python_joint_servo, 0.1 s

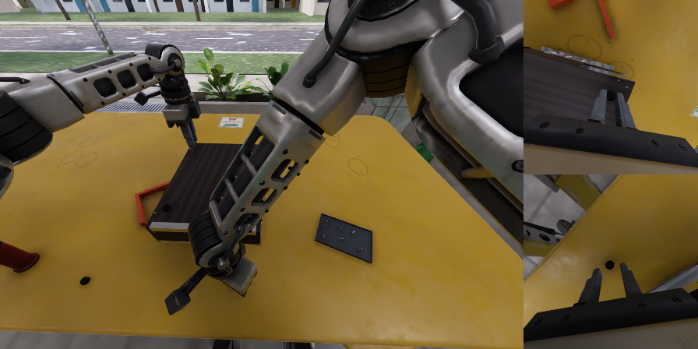R joints 116 -21 -129 112 -79 38 -32, 232 68 38, 0 0 -100, 50 87 0, 34. L joints 91 29 -86 61 -92 94 -58, 574 214 181, 0 0 -100, 100 0 0, 16. Torso joints 369. Base. Head 0 45. Camera 121 0 485, 71 0 -71, 0 -100 0
right.servo_j([2.020, -0.360, -2.243, 1.954, -1.370, 0.667, -0.560])
right.gripper.move(0.034)
left.servo_j([1.585, 0.509, -1.497, 1.071, -1.602, 1.649, -1.012])
left.gripper.move(0.016)
torso.move(0.369)
base.move(0.000, 0.000, 0.000)
head.move(0.000, 0.787)

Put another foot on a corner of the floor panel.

right.servo_j([2.011, -0.358, -2.244, 1.952, -1.380, 0.672, -0.555])
left.servo_j([1.582, 0.509, -1.498, 1.071, -1.603, 1.647, -1.012])
left.gripper.move(0.012)
torso.move(0.370)
head.move(0.003, 0.787)
